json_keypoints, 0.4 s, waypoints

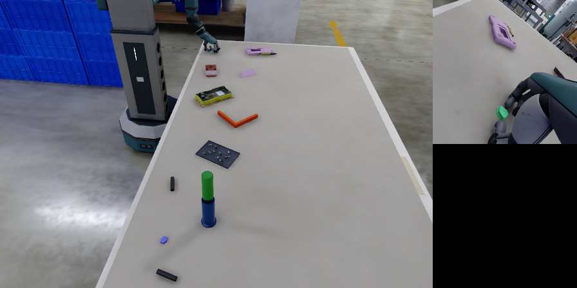R -36 -461 756, 7 -3 -100, -34 -94 0, 15, tips 17 26 106, 17 68 108, 6 44 74. Base. Camera -1804 -730 1551, 74 10 -66, 13 -99 0
{"arm": {"points": [-44.8, -457.5, 875.3, -30.0, -444.4, 755.7, -41.9, -476.8, 755.7], "thumb": [17.3, 26.0, 106.2], "index": [17.5, 67.5, 107.7], "middle": [6.2, 43.7, 73.9]}, "base": [0.0, 0.0, 0.000]}

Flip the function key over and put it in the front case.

{"arm": {"points": [-44.7, -457.6, 875.2, -31.5, -448.1, 755.6, -40.8, -473.4, 755.6], "thumb": [17.3, 31.0, 106.2], "index": [17.5, 62.4, 107.7], "middle": [6.2, 43.7, 74.0]}}
